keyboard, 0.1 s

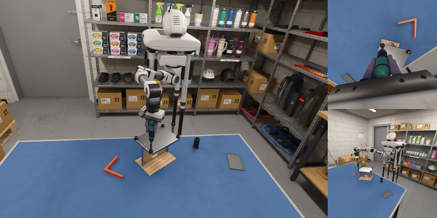R -24 593 803, -1 100 -1, -93 0 36, 32. Base. Camera 1700, 3 50 87, 100 -7 0

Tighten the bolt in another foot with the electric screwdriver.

> f1 x30
